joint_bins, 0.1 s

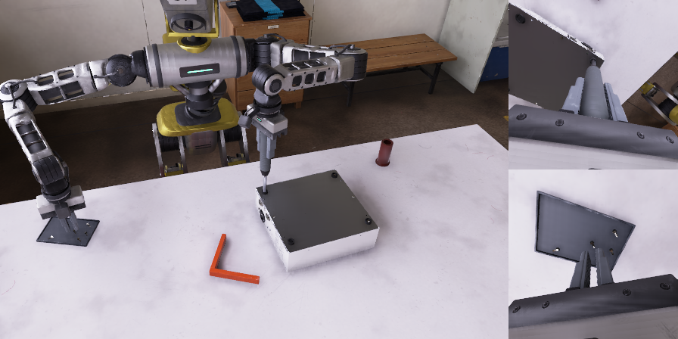R joints 24 84 -39 108 -100 78 -167, 347 -428 799, 0 0 -100, -16 99 0, 11. L joints 103 38 -86 110 -76 97 4, 393 124 998, 1 -1 -100, -93 -37 0, 30. Torso joints 352. Base. Camera 1271 -139 1710, -74 19 -65, 25 97 0

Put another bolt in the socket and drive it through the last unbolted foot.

128 128 128 128 128 128 128 24 128 128 128 128 128 128 128 0 128 128 128 128
